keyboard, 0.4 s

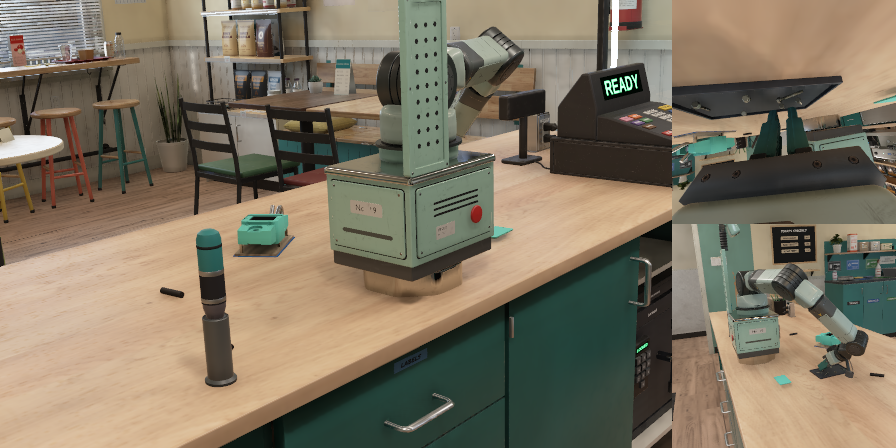R 171 524 2003, -32 62 -72, 91 0 -41, 13. Camera 552, -1 26 97, 100 5 0

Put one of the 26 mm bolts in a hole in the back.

> f6
